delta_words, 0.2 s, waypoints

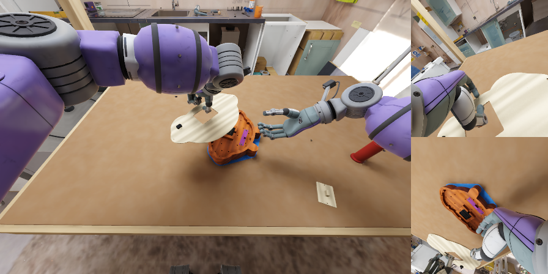R 195 317 340, -99 0 16, 0 100 0, 38, tips 15 20 125, 21 73 126, 4 73 125, -12 74 122. L -18 323 409, -3 100 5, 65 6 -76, 10, tips 18 -29 107, 18 -63 108, 7 -44 68, -10 -41 60. Base. Head 0 50. Camera 1252, 0 77 64, 100 0 0

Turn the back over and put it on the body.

R tipaway 0 close 1t500500500i500500499m500499500r500500500 L right 0 close 10t500498498i500504499m500500501r500500500 B500500500
